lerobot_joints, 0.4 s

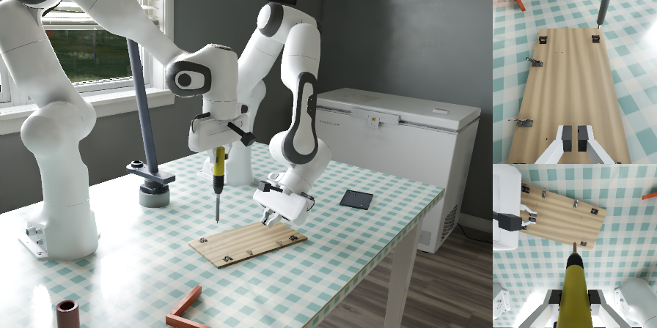R joints 32 -22 14 155 7 47 42, 329 -80 251, 2 1 -100, -2 -100 -1, 29. L joints -2 29 33 138 76 30 27, 410 51 43, -21 -68 -70, -95 31 -1, 6. Camera 1085 -1031 635, -55 78 -31, 81 59 5
{"right_j1.pos": 32.3, "right_j2.pos": -22.3, "right_j3.pos": 14.4, "right_j4.pos": 154.5, "right_j5.pos": 6.9, "right_j6.pos": 46.5, "right_j7.pos": 42.2, "right_grip.pos": 37, "left_j1.pos": -1.8, "left_j2.pos": 29.2, "left_j3.pos": 33.4, "left_j4.pos": 138.5, "left_j5.pos": 75.7, "left_j6.pos": 30.0, "left_j7.pos": 27.3, "left_grip.pos": 8}

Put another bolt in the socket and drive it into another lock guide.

{"right_j1.pos": 32.9, "right_j2.pos": -27.9, "right_j3.pos": 13.3, "right_j4.pos": 162.9, "right_j5.pos": 7.8, "right_j6.pos": 44.3, "right_j7.pos": 39.4, "right_grip.pos": 0, "left_j1.pos": 1.4, "left_j2.pos": 31.2, "left_j3.pos": 32.4, "left_j4.pos": 137.2, "left_j5.pos": 72.8, "left_j6.pos": 26.5, "left_j7.pos": 29.4, "left_grip.pos": 10}
